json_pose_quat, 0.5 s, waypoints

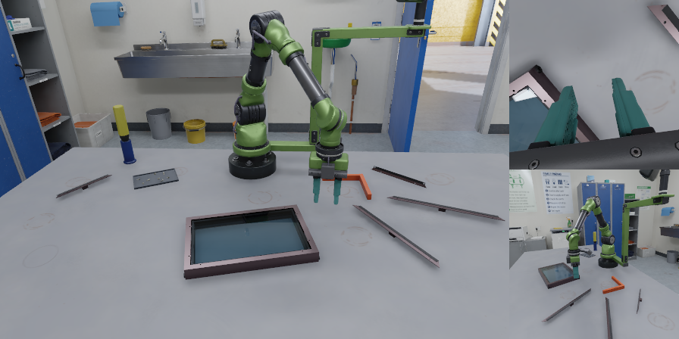R 308 245 75, 1 -1 -100, 8 100 -1, 40. Camera 1145 189 581, -88 -14 -45, -14 99 -4
{"arm": {"position": [0.308, 0.245, 0.075], "rotation": [0.003, 0.041, 0.999, -0.005], "gripper": 0.040}}

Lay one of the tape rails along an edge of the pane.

{"arm": {"position": [0.171, 0.397, 0.092], "rotation": [-0.002, 0.211, 0.977, 0.000]}}
